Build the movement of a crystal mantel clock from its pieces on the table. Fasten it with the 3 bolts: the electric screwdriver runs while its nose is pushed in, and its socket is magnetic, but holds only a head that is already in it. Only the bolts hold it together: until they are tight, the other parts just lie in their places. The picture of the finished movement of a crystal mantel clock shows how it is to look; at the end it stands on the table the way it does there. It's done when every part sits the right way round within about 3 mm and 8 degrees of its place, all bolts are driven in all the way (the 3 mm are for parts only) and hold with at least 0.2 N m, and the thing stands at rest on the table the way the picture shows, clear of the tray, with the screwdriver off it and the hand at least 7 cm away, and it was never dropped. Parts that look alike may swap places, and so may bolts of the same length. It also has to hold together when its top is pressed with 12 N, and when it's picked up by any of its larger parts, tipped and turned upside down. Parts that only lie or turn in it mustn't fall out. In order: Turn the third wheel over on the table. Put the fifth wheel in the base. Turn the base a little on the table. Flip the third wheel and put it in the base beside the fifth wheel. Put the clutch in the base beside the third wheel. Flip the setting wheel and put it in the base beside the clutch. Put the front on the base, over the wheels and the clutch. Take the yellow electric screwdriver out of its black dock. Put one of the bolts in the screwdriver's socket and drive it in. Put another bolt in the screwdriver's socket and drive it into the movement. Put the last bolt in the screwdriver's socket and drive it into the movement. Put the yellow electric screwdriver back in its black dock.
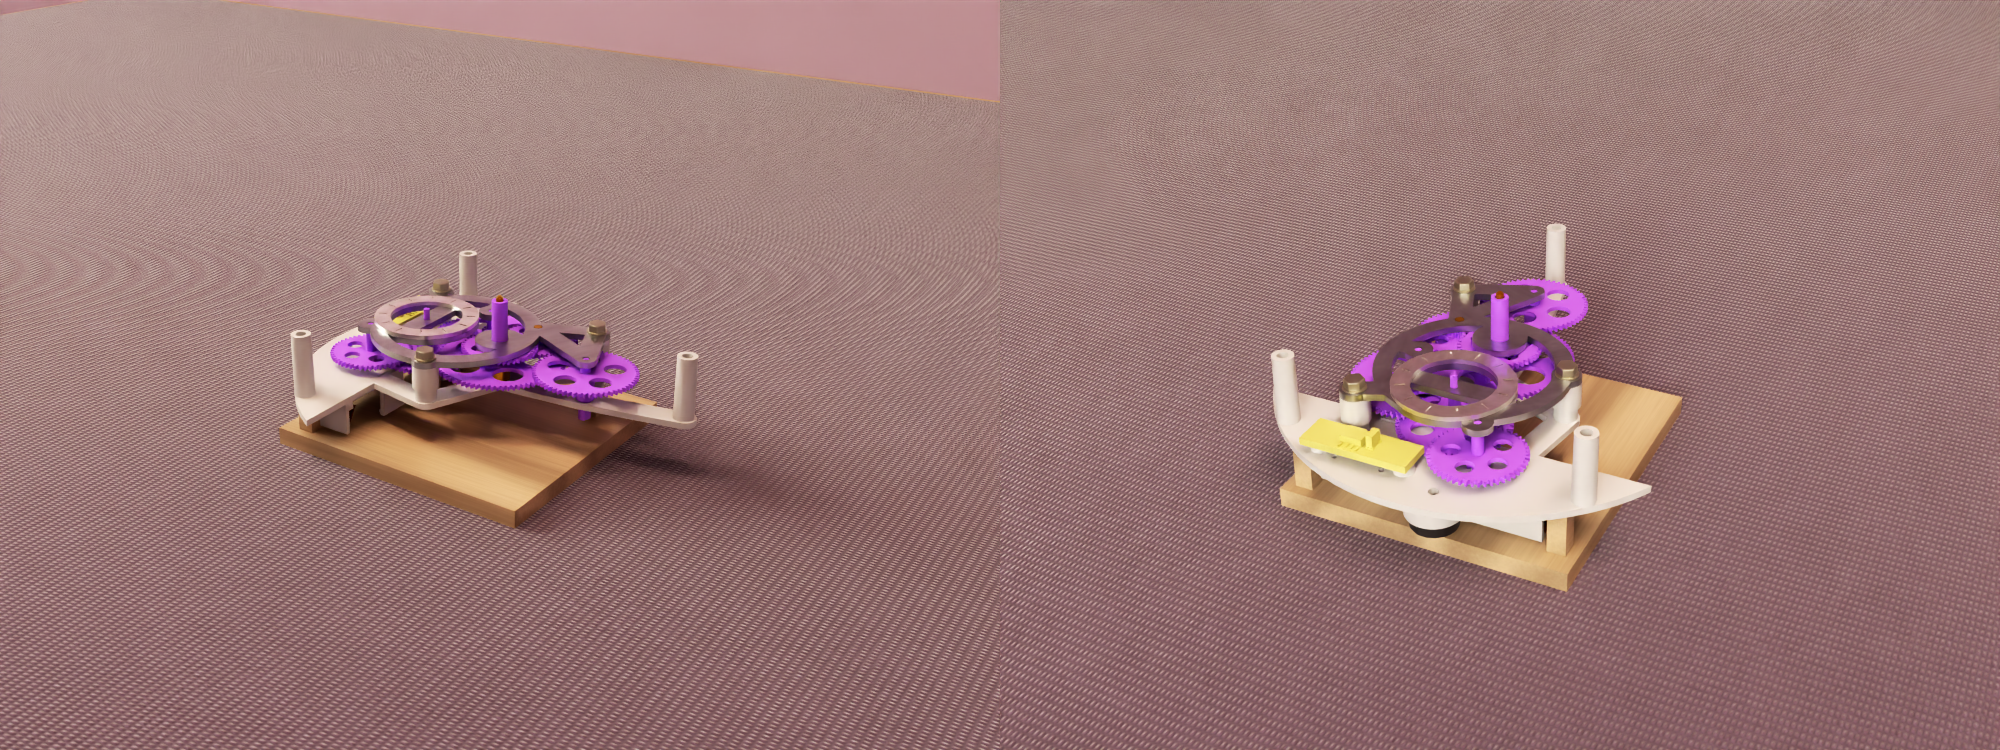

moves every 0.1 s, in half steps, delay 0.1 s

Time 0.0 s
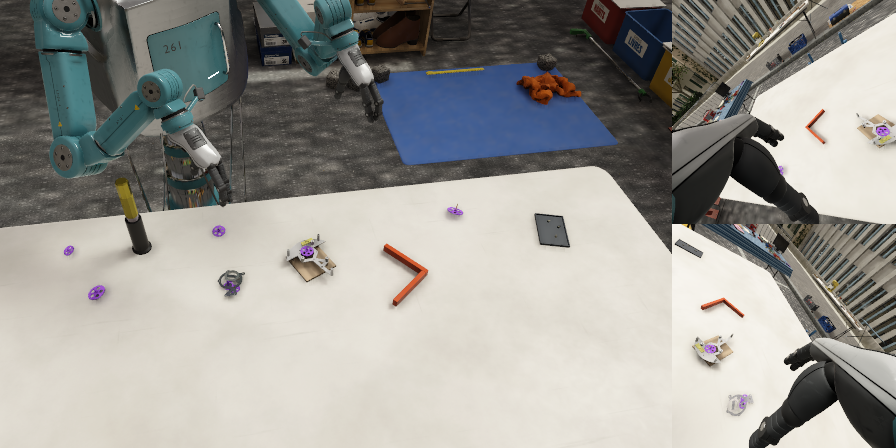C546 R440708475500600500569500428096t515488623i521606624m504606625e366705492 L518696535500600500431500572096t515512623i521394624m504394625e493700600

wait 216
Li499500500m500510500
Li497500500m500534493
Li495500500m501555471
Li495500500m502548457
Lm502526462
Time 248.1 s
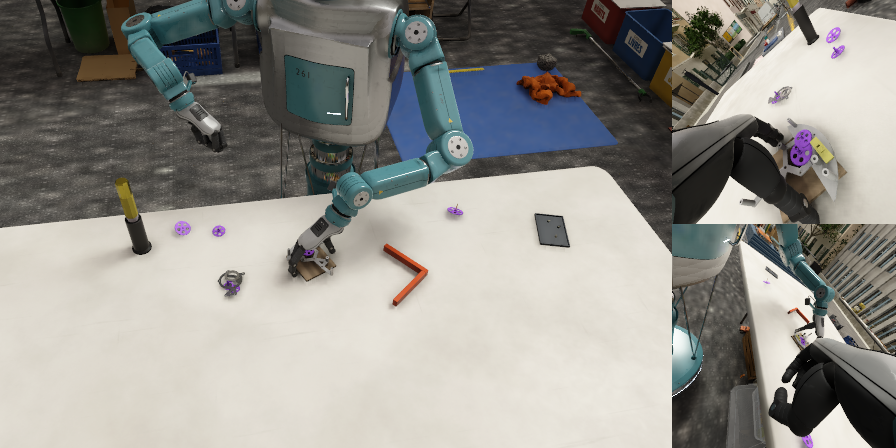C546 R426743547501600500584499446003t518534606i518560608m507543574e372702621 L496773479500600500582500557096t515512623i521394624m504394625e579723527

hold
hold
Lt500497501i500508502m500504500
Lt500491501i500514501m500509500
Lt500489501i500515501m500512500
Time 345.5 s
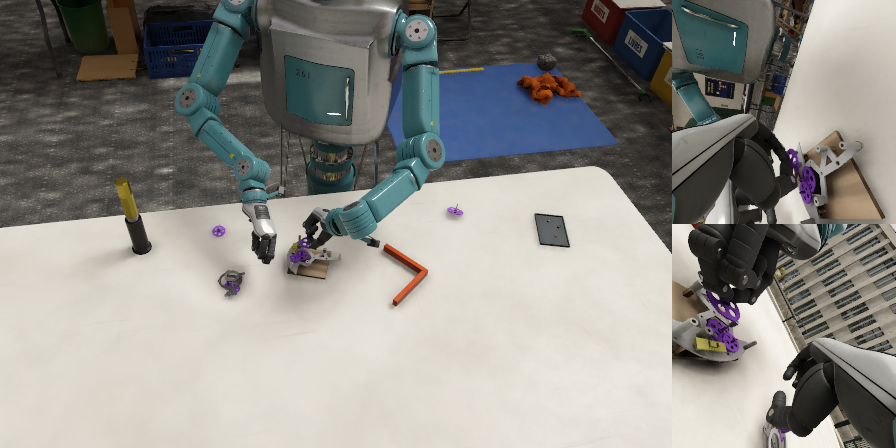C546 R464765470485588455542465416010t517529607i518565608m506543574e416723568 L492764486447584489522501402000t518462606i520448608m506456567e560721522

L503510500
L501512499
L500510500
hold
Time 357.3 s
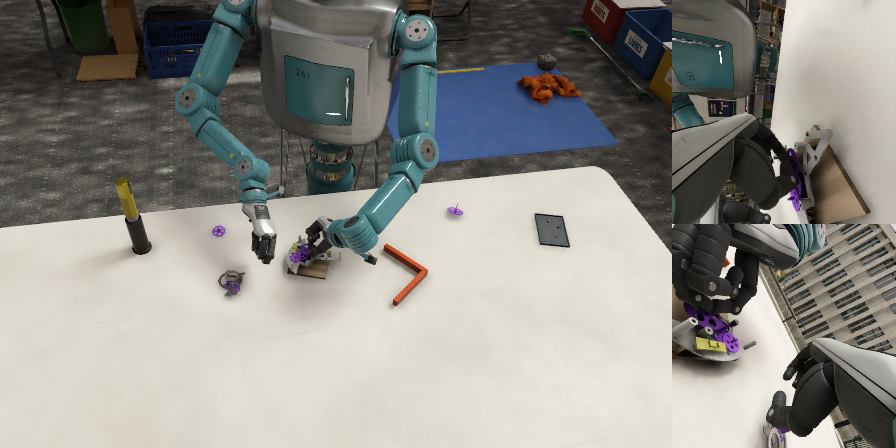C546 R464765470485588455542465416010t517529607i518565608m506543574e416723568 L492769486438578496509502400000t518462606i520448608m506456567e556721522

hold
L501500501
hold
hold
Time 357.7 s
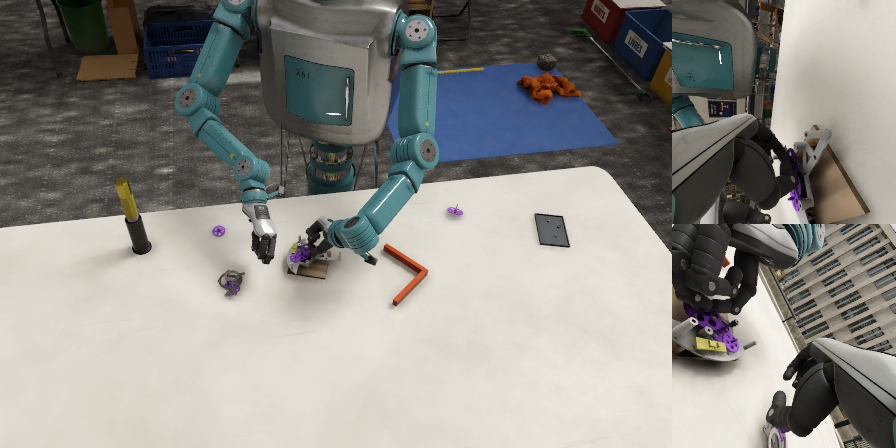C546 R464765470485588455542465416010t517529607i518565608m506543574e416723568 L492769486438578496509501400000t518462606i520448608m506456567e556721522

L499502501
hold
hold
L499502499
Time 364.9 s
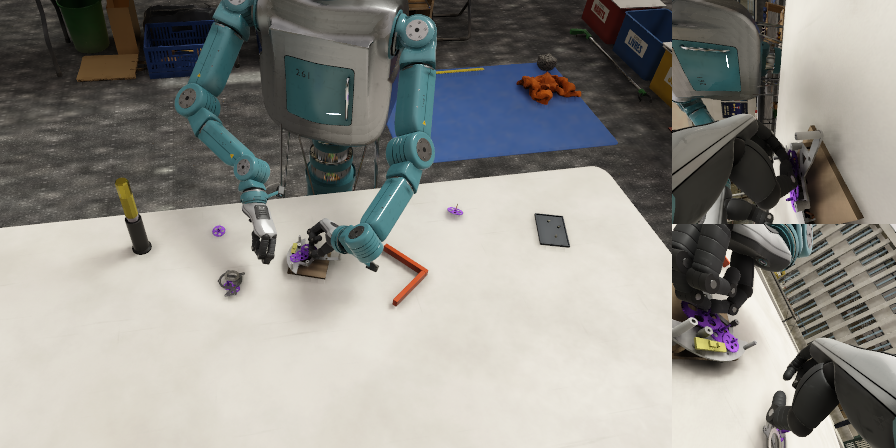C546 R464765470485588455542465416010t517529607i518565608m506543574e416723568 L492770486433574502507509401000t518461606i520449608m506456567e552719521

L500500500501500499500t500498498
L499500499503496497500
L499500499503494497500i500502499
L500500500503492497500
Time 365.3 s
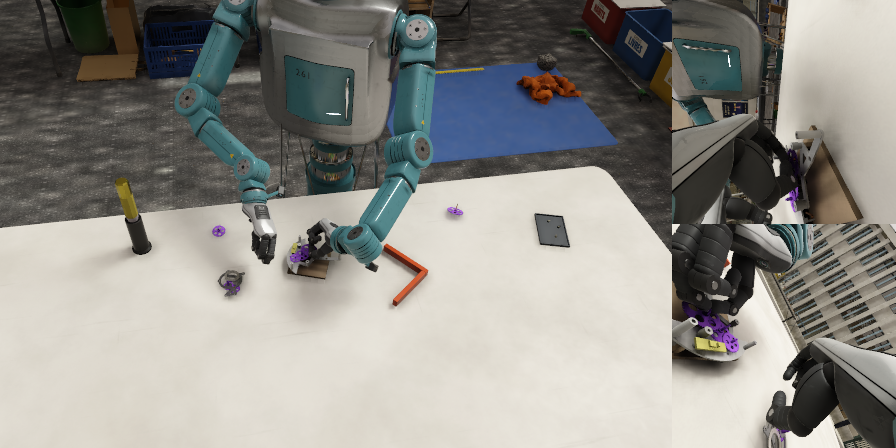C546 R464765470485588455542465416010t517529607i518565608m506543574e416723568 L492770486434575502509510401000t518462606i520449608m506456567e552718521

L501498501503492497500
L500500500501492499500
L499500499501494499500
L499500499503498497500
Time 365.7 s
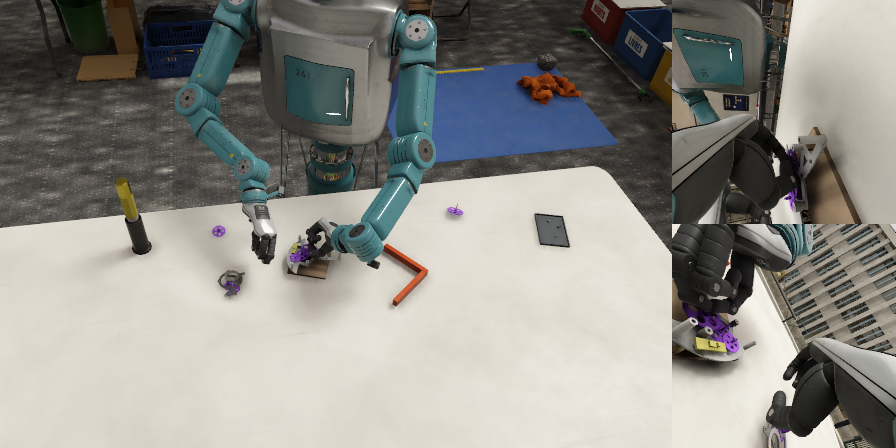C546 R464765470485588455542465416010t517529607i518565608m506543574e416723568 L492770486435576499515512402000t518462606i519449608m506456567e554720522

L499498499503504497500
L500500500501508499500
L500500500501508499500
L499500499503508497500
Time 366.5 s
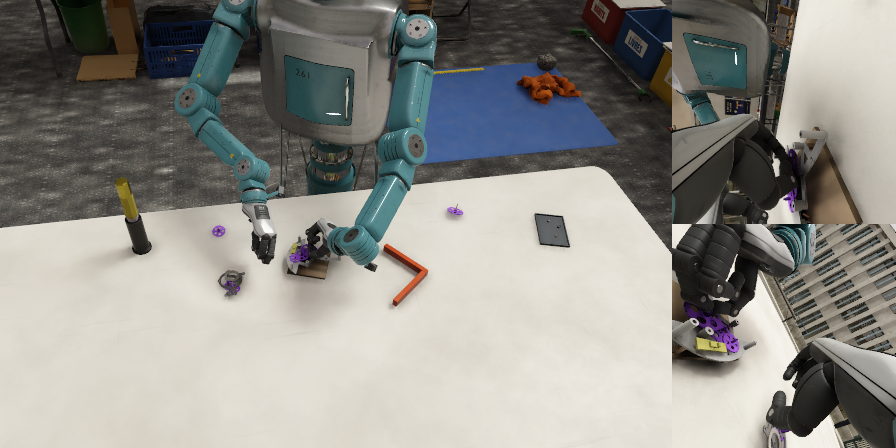C546 R464765470485588455542465416010t517529607i518565608m506543574e416723568 L492770486438579505511514402000t518462605i519449608m507456567e548715520

hold
hold
Lt500498499
hold
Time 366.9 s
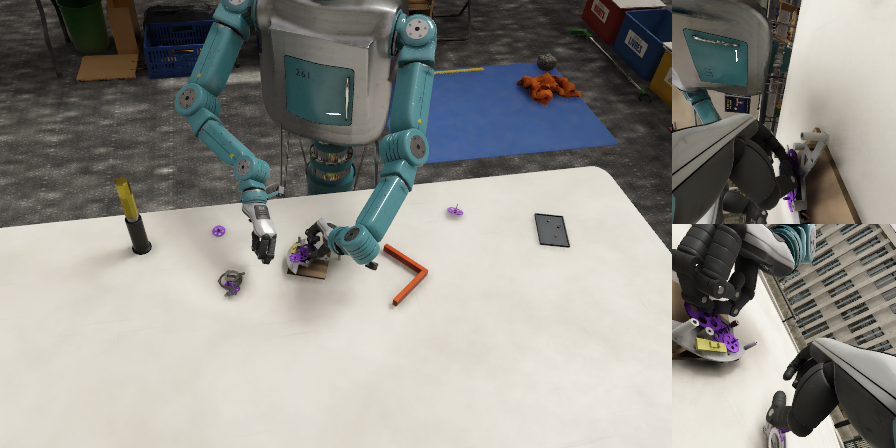C546 R464765470485588455542465416010t517529607i518565608m506543574e416723568 L492770486438579504512514402000t518462605i519449608m507456567e549716520

hold
hold
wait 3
Li500503498
hold
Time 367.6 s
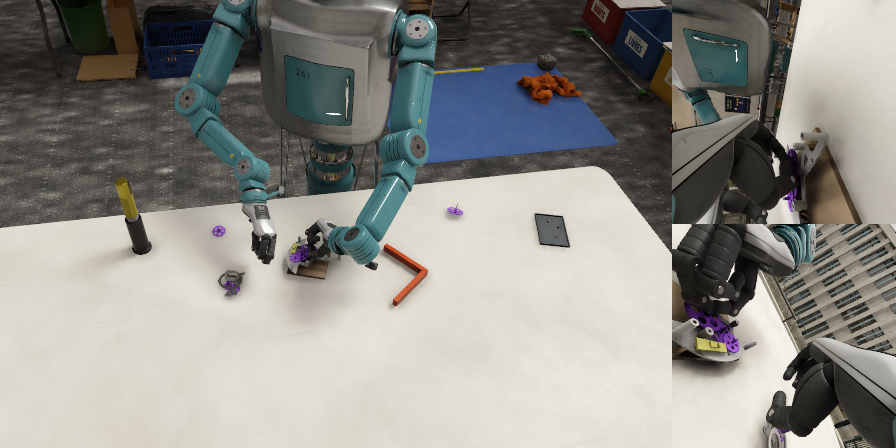C546 R464765470485588455542465416010t517529607i518565608m506543574e416723568 L492770486438579504512514402000t518462605i519449608m507456567e549716520

hold
hold
hold
hold
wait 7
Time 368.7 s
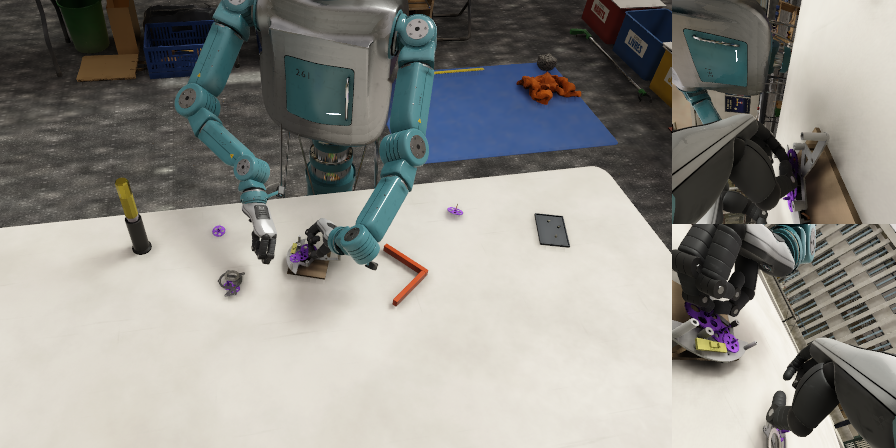C546 R464765470485588455542465416010t517529607i518565608m506543574e416723568 L492770486438579504512514402000t518462606i519449608m507456567e549716520

hold
hold
hold
hold
hold
hold
hold
hold
Lt500498500
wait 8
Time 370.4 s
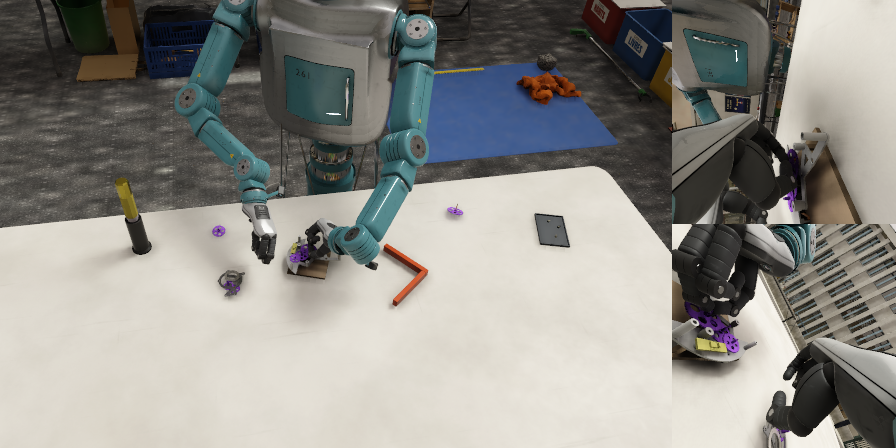C546 R464765470485588455542465416010t517529607i518565608m506543574e416723568 L492770486438579504512514402000t518462606i519449608m507456566e549716520

hold
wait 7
L500502500496500501500
L500502503486500502500
L501504504486506502500
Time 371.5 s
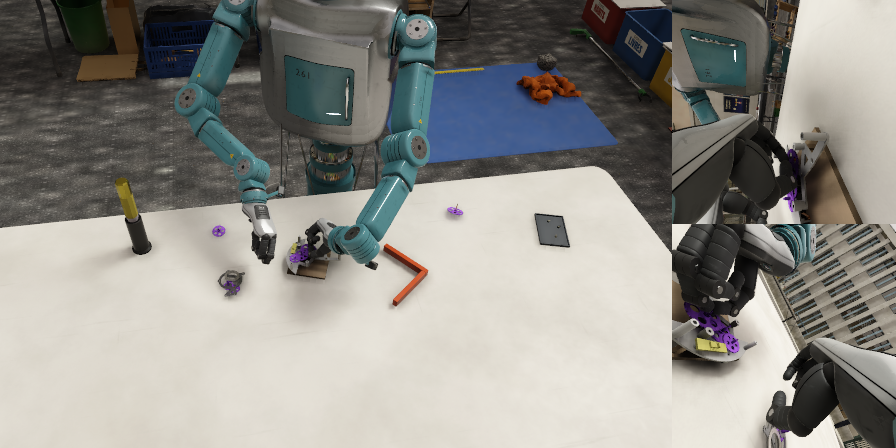C546 R464765470485588455542465416010t517529607i518565608m506543574e416723568 L492770486438578501512510401000t518462606i519449608m507456566e552718521

L501504501492518500500
L500502500499516499500
L500502500504502496500t501498499
L500500500504494496500
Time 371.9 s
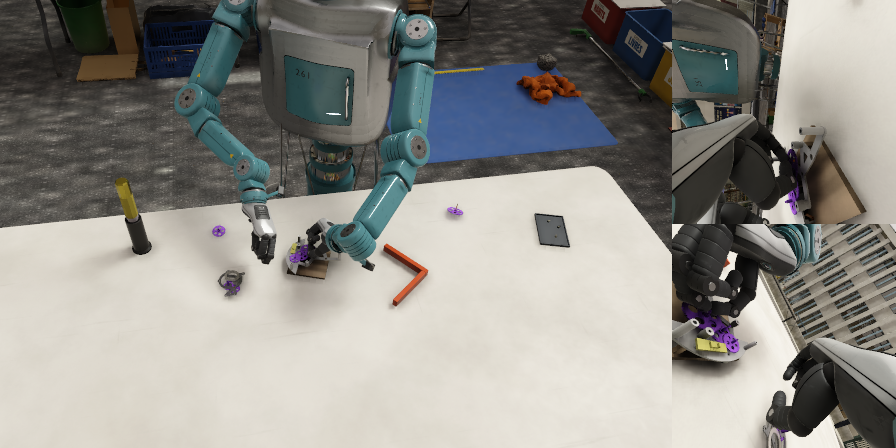C546 R464765470485588455542465416010t517529607i518565608m506543574e416723568 L492770486439579503504508400000t517462606i519449608m507456566e549716520

L499500499503496497500
L499500499503502497500
L497500500503506497500
L499502501502506496500
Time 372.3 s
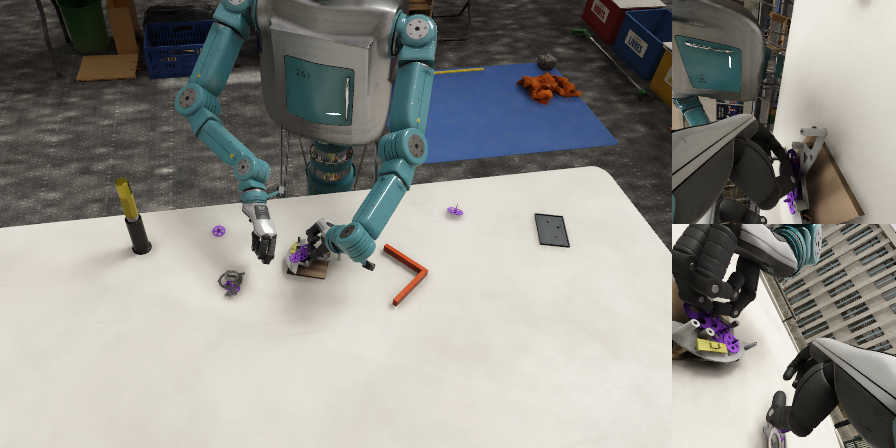C546 R464765470485588455542465416010t517529607i518565608m506543574e416723568 L492770486440580505504510401000t518462606i519449608m507456566e547714519

L500500500502508496500e462466492
L500500500501508499500
R500500500 L500500500501506499500e441450496
L501498499500502497500
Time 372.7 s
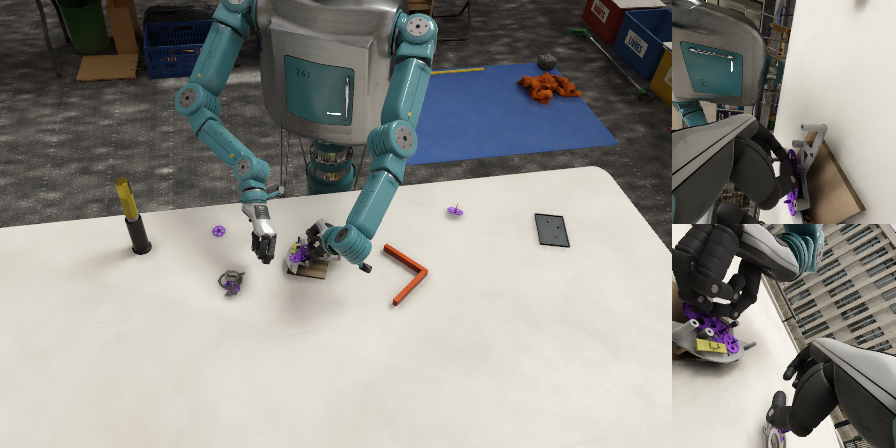C546 R464765470485588455542465416010t517529607i518565608m506543574e416723568 L492770486442581509499511401000t518462606i519449608m507456566e537706518

L500496500502498496500e492490500
L500500500502496496500e517512500
L499502501503494497500e524514499
L499504501503492497500
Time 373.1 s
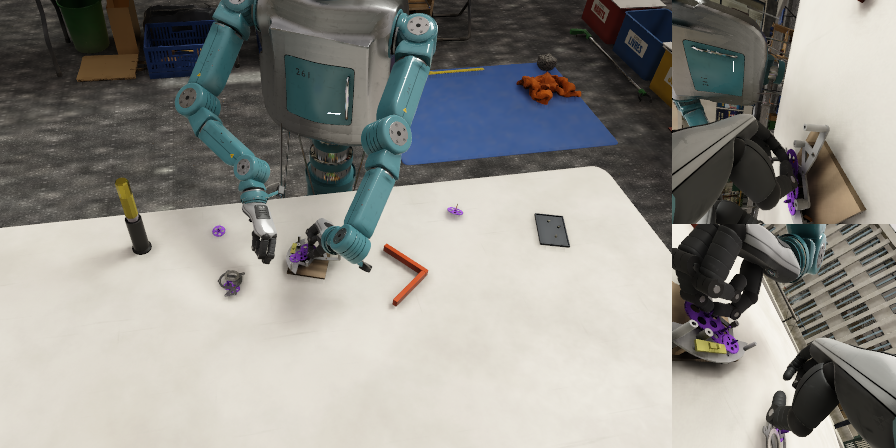C546 R464765470485588455542465416010t517529607i518565608m506543574e416723568 L492770486444582509502512401000t518462606i519449608m507456566e538706518

L499500499503492497500
hold
L500500500503500500500e457480505
hold
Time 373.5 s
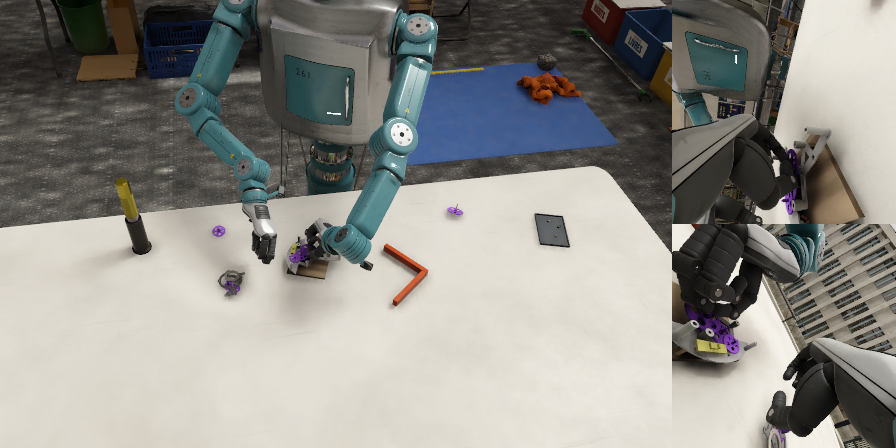C546 R464765470485588455542465416010t517529607i518565608m506543574e416723568 L492770486444583508506514401000t518462606i519449608m507456566e538706517

hold
hold
L500498500
hold
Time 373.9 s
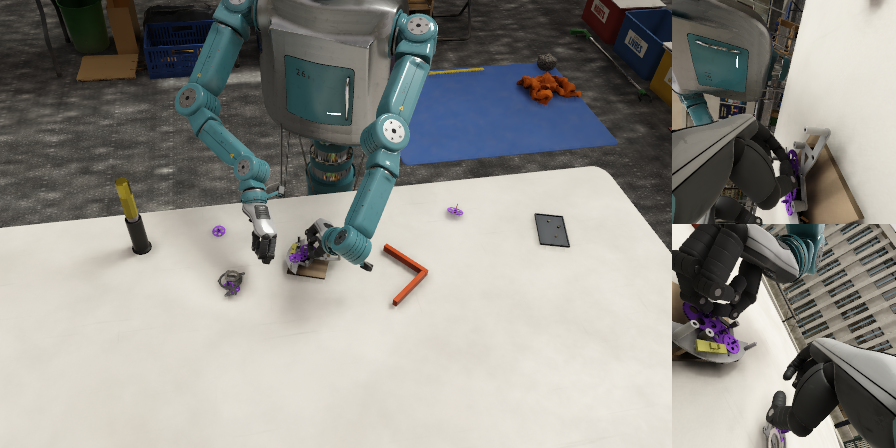C546 R464765470485588455542465416010t517529607i518565608m506543574e416723568 L492770486444583509505514401000t518462606i519449608m506456566e536705518

hold
hold
hold
hold
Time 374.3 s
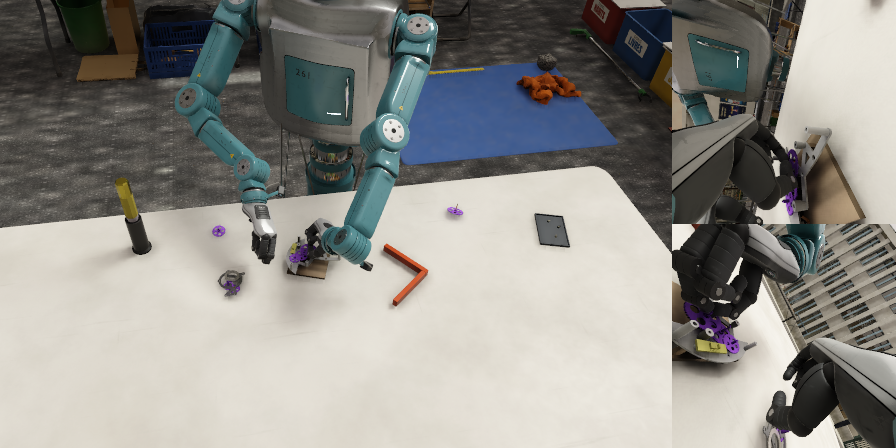C546 R464765470485588455542465416010t517529607i518565608m506543574e416723568 L492770486444583509505514401000t518462606i519449608m506456566e536705518

hold
hold
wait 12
Lt500497499
hold
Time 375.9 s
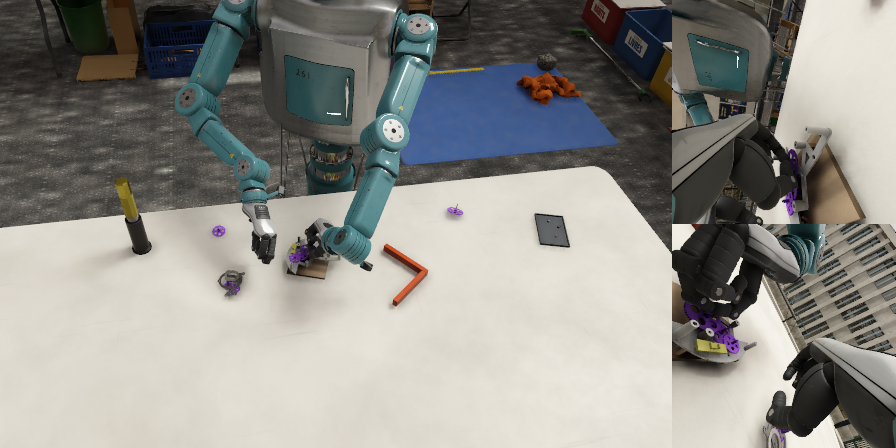C546 R464765470485588455542465416010t517529607i518565608m506543574e416723568 L492770486444583509505514401000t518462606i519449608m506456566e536705518

hold
hold
hold
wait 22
L500500503500500497500
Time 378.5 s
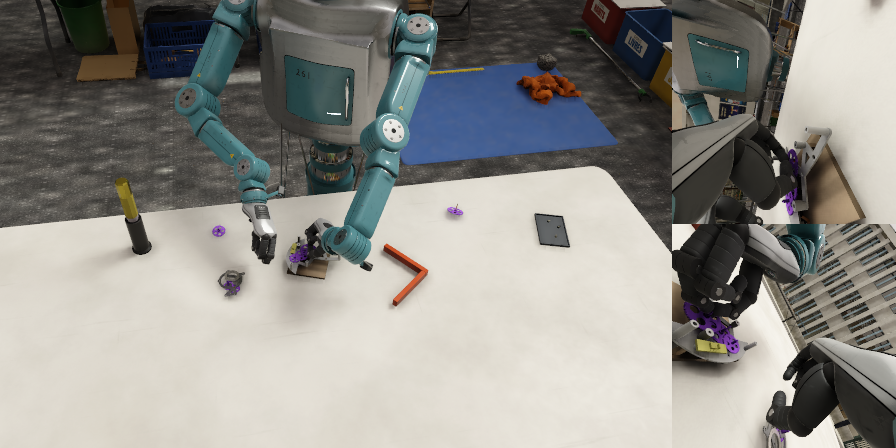C546 R464765470485588455542465416010t517529607i518565608m506543574e416723568 L492770486444583509505514401000t518462606i519449608m506456566e536705518

Le496498501
L500500503501500499500t500498499i500502499
L501500501t500499500i500501500
L500500500501500499500t500501500i500499500
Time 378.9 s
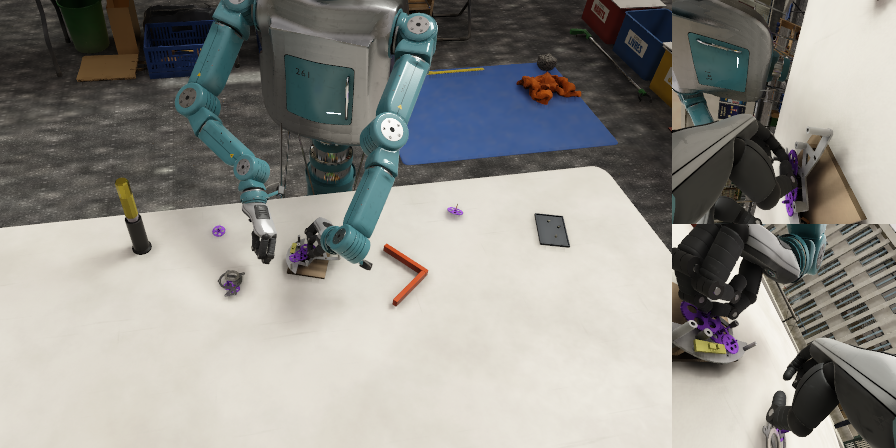C546 R464765470485588455542465416010t517529607i518565608m506543574e416723568 L492770486446583509505515401000t518461606i519449608m506456566e536705518

L500498500t500502500i500498500
L501494499t500503500i500497500
L500486497501500499500t500506500i499492500m500501503e510498496
L499476496t500503500m500501505e530504491
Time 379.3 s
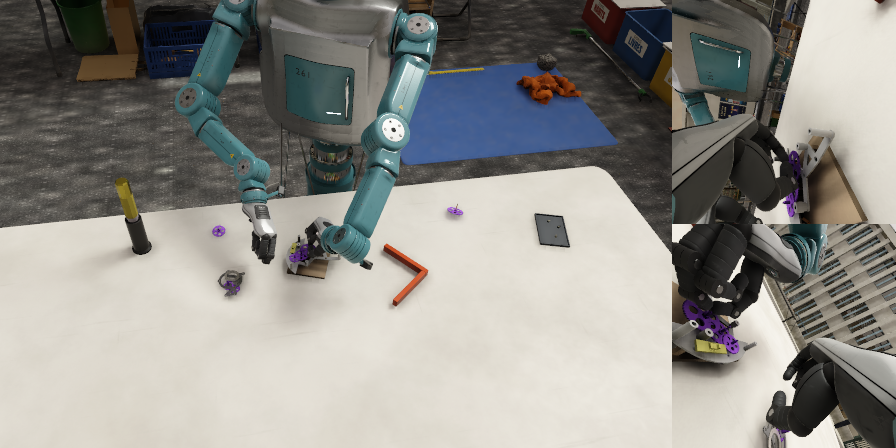C546 R464765470485588455542465416010t517529607i518565608m506543574e416723568 L492768486446584510505515401000t518465606i519445608m506456567e537705517

L500462497t500501500m500500506
L501458499m500500504
L501474501m500500503
L500492503
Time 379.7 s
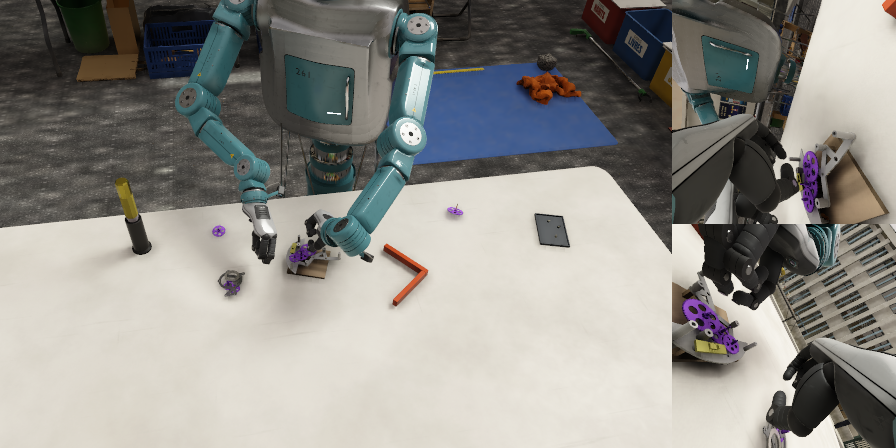C546 R464765470485588455542465416010t517529607i518565608m506543574e416723568 L492761486447584510505515401002t517466606i518440608m507457573e547706516

hold
hold
hold
hold
hold
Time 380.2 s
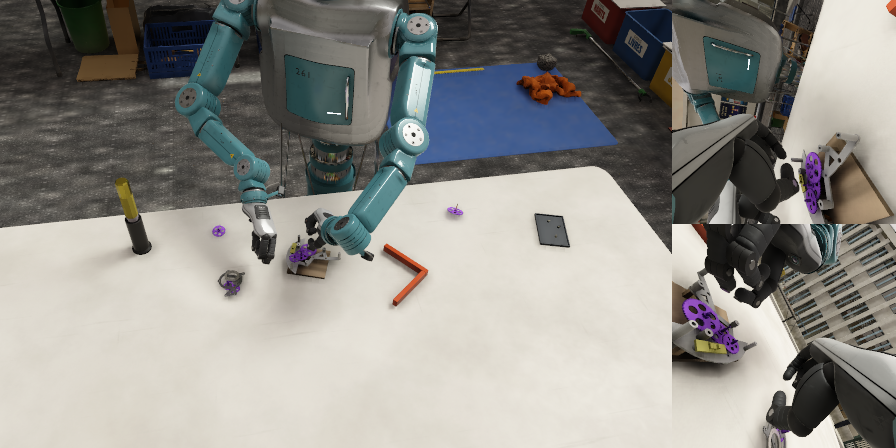C546 R464765470485588455542465416010t517529607i518565608m506543574e416723568 L492761486447584510505516401002t517466606i518440608m507457574e547707516

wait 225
R493486504503498500500 L506492500503496497500
R481466509504498499500 L511482500506490494500
R457456524510498496500 L520478501509482489500
R430456539517498495500 L527480502512476486500
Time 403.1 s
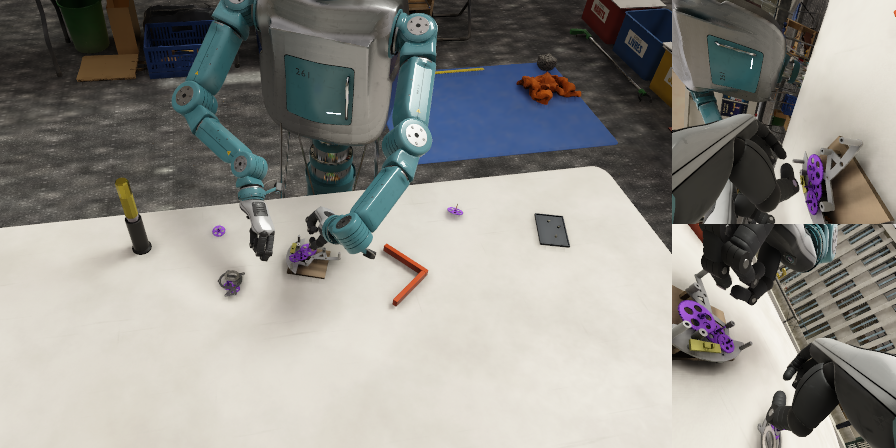C546 R461760472486589457543467416010t517529607i518565608m506543574e410719569 L494759486449585510511518402002t517466606i518440608m507457574e553708515

R414462549523498492500 L531482504513472485500
R411466551527496491500 L528484504513470485500
R412466550531496489500 L525486503513470485500
R411466549531496489500e436436528 L525486503512470483500
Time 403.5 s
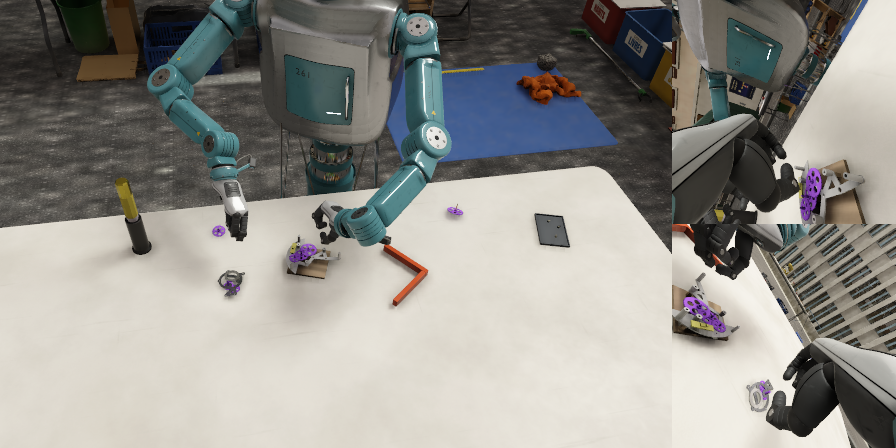C546 R444753482491596472543479412010t517529607i518565608m506543574e393709576 L500756487457590508533524409002t517466606i518440608m507457574e565710517

R413466547531496489500 L524488502512468483500e552498506
R415468547529496489500 L524488502510468485500
R427474542523498492500 L523486501509468486500
R440480532516498493500 L521486502507468485500
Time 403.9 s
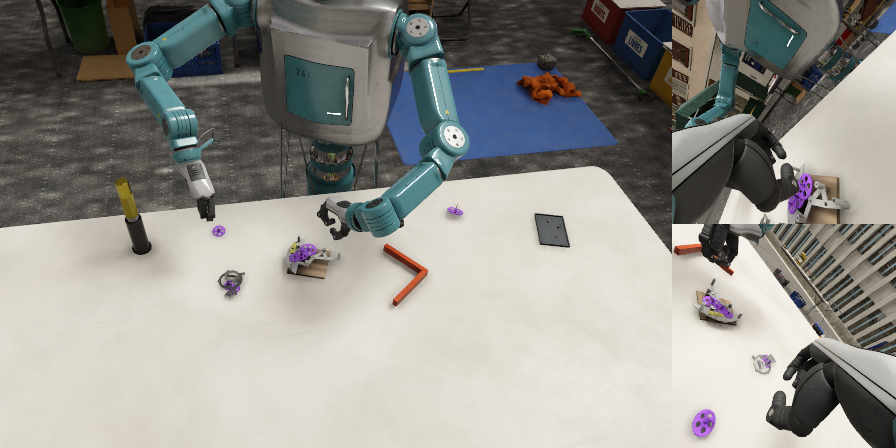C546 R426746493499600492544494411010t517529607i518565608m506543574e383699583 L506753487467594507556525421002t517466606i518440608m507457574e576709518

R457486522510498496500 L523488501507468485500
R468490516507500499500 L524488502507468485500
R480496511504500499500 L524488502506466486500
L523488501505466485500
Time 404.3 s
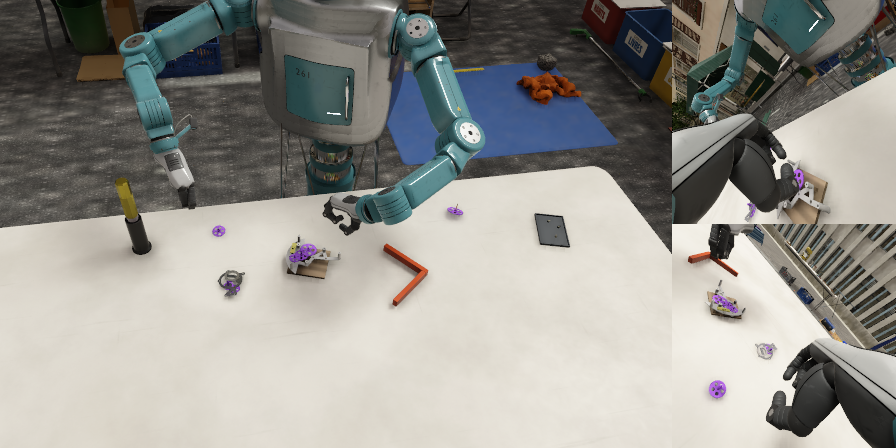C546 R418743498501600499545499411010t517529607i518565608m506543574e380697586 L511750487477597505576521438002t517466606i518440608m507457574e585708521

L523488501505468485500
L523488501503468486500
L524488502502466487500
L525486503502466487500
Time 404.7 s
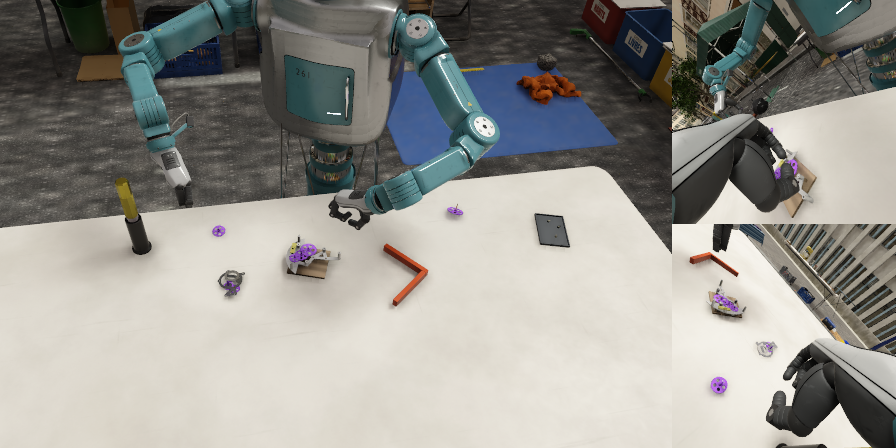C546 R417743498502600499545499411010t517529607i518565608m506543574e380697586 L516748488488599503591512460002t517466606i518440608m507457574e593705524

L528484504500466486500
L530486502500468486500e538472514
L527488502500472489500
L523488501500478492500
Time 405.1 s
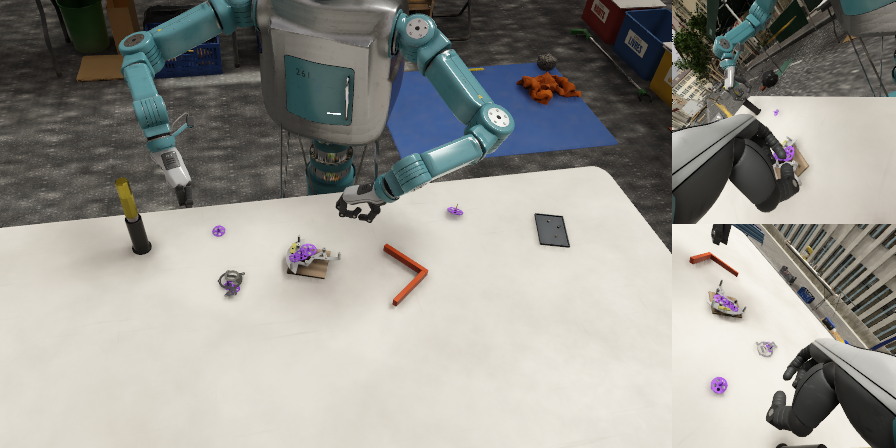C546 R417743498502600499545499411010t517529607i518565608m506543574e380697586 L522745488497600501599503483002t517466606i518440608m507457574e601700527

L517490500500484494500
L514492500499490496500
L508496500499494499500
hold
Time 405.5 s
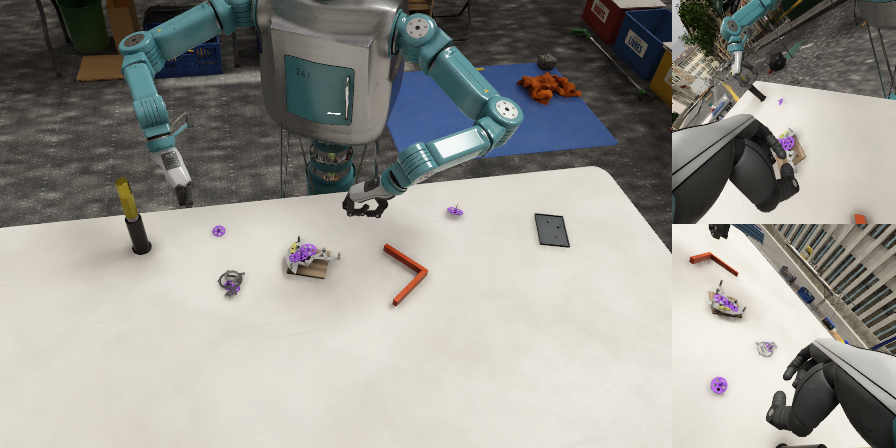C546 R417743498502600499545499411010t517529607i518565608m506543574e380697586 L526743488502600500600499494002t517466606i518440608m507457574e604699529

L501500501
hold
hold
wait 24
B500498504
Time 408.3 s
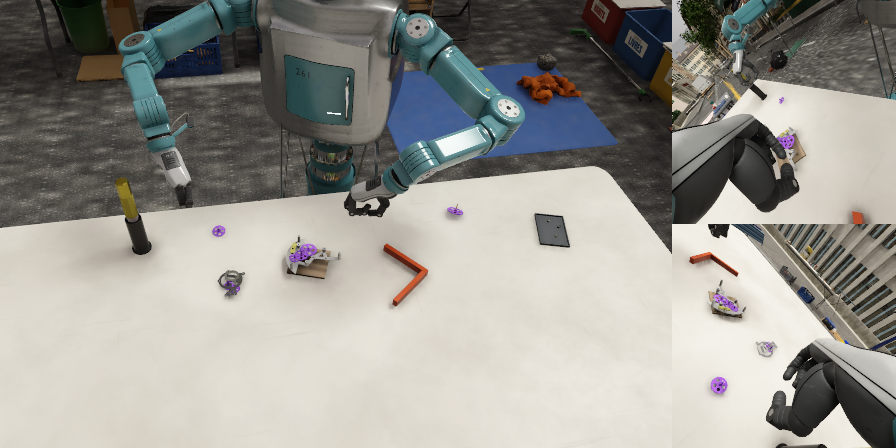C546 R417743498502600499545499411010t517529607i518565608m506543574e380697586 L526743488501600501600499494002t517466606i518440608m507457574e604699529

B501495514
B501491526
B502487537
B503484546
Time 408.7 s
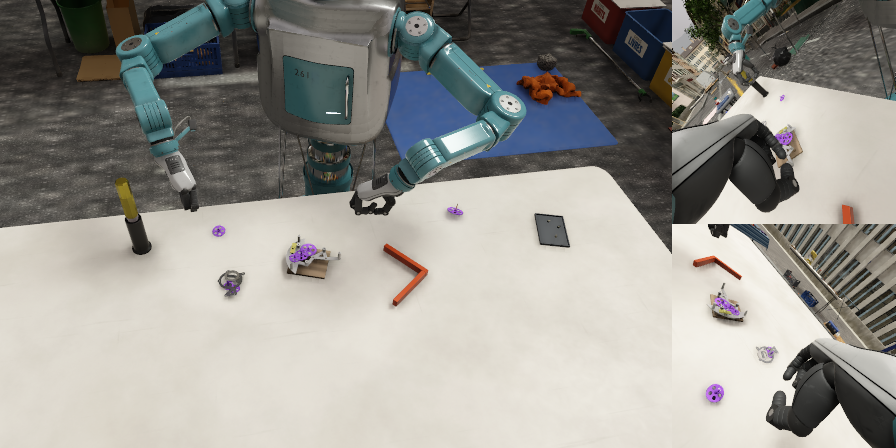C546 R423743492502600500552499414010t517529607i518565608m506543574e379697578 L532743491501600501600499502002t517466606i518440608m507457574e607699537

B503481555
B504478563
B504476569
B505475573
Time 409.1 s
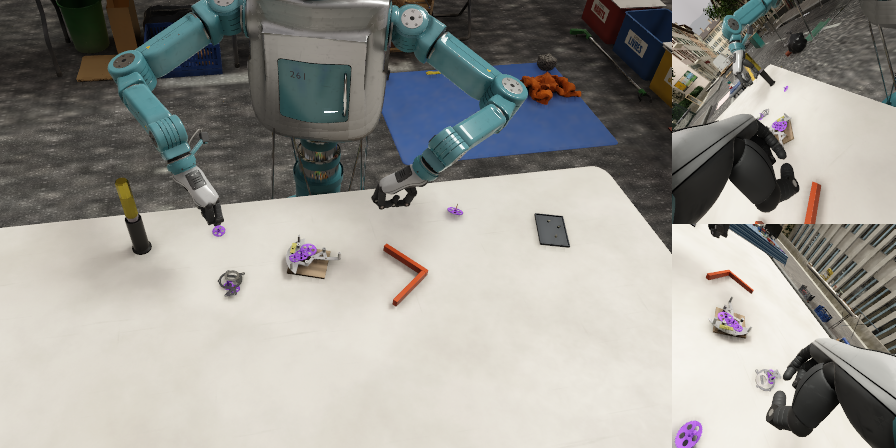C546 R440743480502600500567499426010t517529607i518565608m506543574e381697555 L547743499501600501598499521002t517466606i518440608m507457574e612699559

B505474575
B505473576
B505474575
B505475573
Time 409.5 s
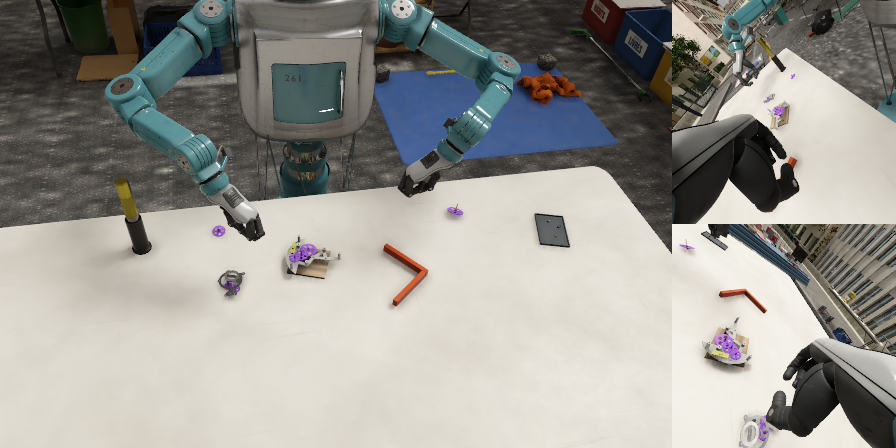C546 R463743469502600500582499443010t517529607i518565608m506543574e388697529 L563743513501600501590499543002t517466606i518440608m507457574e612699586

L500500500501500499500 B504477568
L500500500 B504479562
B503481554
B502484546
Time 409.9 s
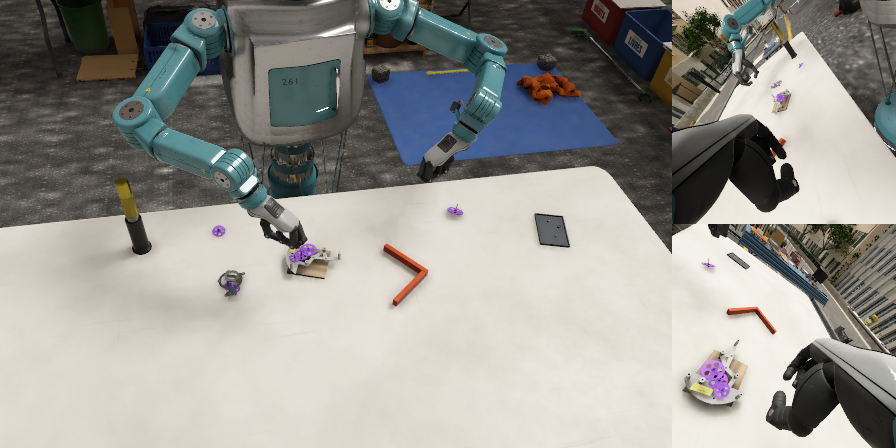C546 R484743464501600501592499460010t517529607i518565608m506543574e399697508 L573743527501600502580498560002t517466606i518440608m507457574e608698608

B502487536
B501491525
B501496514
L500500500
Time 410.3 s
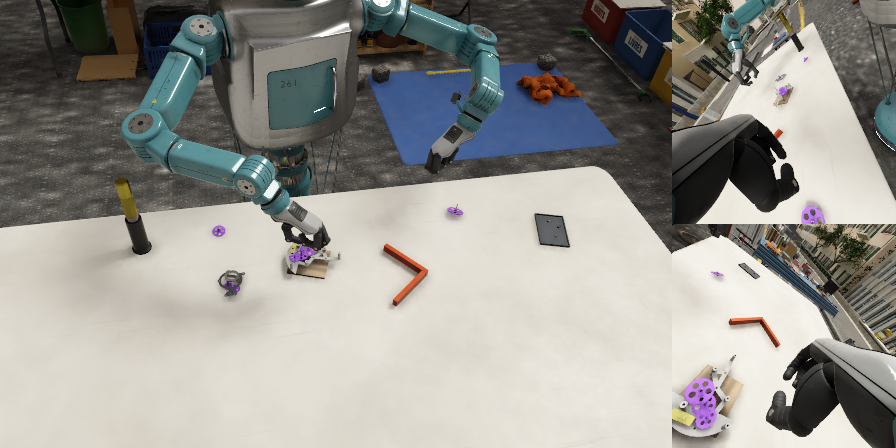C546 R493743463501600501595499468010t517529607i518565608m506543574e405697500 L577743534501600502575498566002t517466606i518440608m507457574e604698617

hold
hold
hold
hold
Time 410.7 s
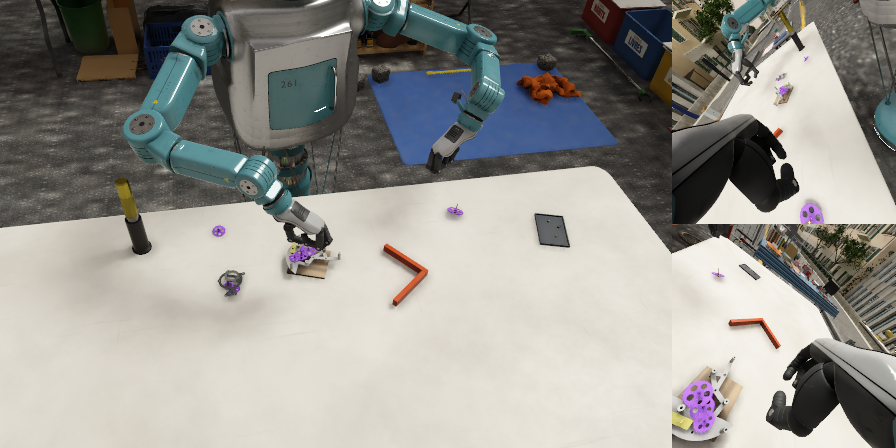C546 R493743464501600501595499468010t517529607i518565608m506543574e405697500 L577743534501600502575498566002t517466606i518440608m507457574e605698617

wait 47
Lt500501500i500499500
R510508496497494500500 L506506500499492499500
R521518491494486497500 L511514500499482499500
R530526488490478496500 L516520502500474497500
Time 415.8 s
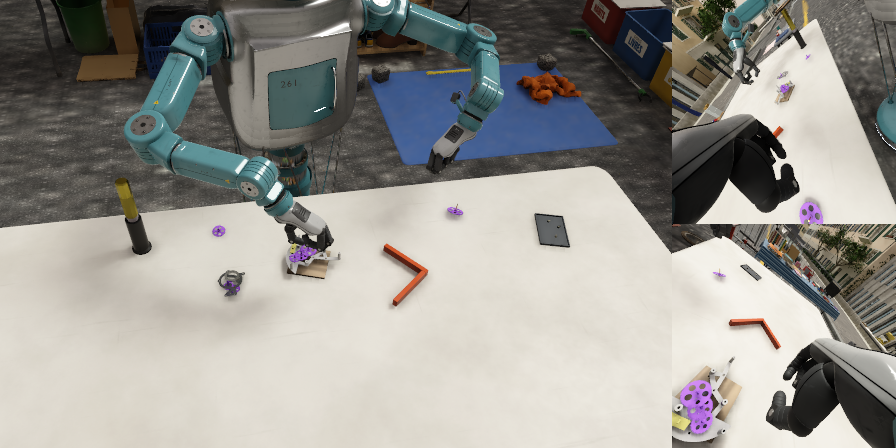C546 R495745463502600499596497473010t517529607i518565608m506543574e407698500 L578744534502600501571498571003t517466606i518439608m507457574e605699618

R534528487487472495500 L517522500499466496500
R534528487486468497500 L516520499496464496500
R531528489484468498500 L516518499496462496500
R529526489483468497500 L516518499497462494500
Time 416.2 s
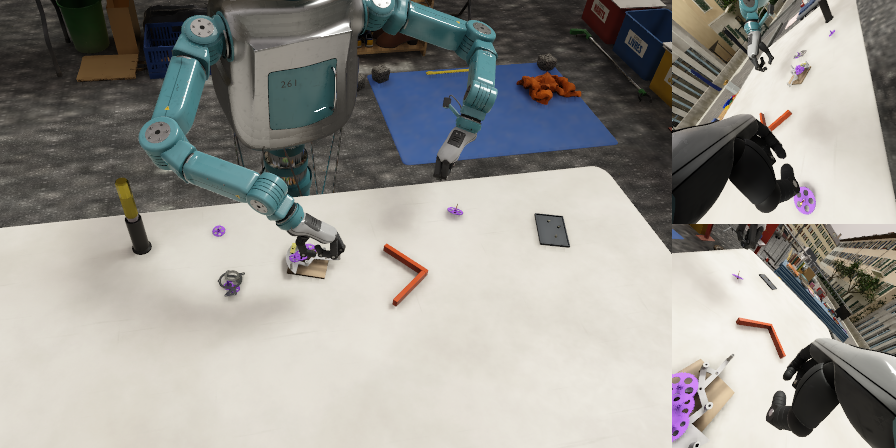C546 R502751460506599490600494495010t517529607i518565608m506543574e415702500 L582749533504600501550497587004t517467606i518439608m507457574e605698623

R529524489483468497500 L513516499497464494500
R527526491484468498500 L513516499496464496500
R527526491484470501500 L514516498496462496500
R529526489483470502500 L514516498496462496500
